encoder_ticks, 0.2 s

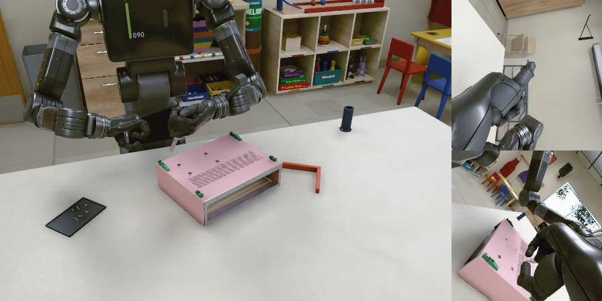R joints 25 26 -20 94 99 -94 -86, 373 -95 208, 1 51 -86, -44 78 46, 2, tips 18 34 106, 18 59 108, 7 44 74, -10 40 66, -21 39 60. L joints 29 17 -31 93 99 -39 61, 491 -50 369, -19 -91 36, -85 34 41, 0, tips 66 -95 80, 22 -44 79, 5 -37 73, -11 -35 71, -29 -49 78. Torso joints 394. Base. Camera 1390 -193 792, -81 27 -52, 32 95 0
2330,2346,1823,3117,3171,980,1067,2,18,34,106,18,59,108,7,44,74,-10,40,66,-21,39,60,2379,2239,1696,3105,3172,1599,2740,0,66,-95,80,22,-44,79,5,-37,73,-11,-35,71,-29,-49,78,394,0,0,2048

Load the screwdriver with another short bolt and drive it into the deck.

2310,2356,1831,3140,3162,999,1091,1,18,35,106,18,59,108,7,43,74,-10,40,66,-21,39,59,2343,2251,1727,3145,3219,1548,2605,0,64,-96,80,22,-45,76,5,-38,69,-11,-36,68,-29,-49,77,394,0,0,2048
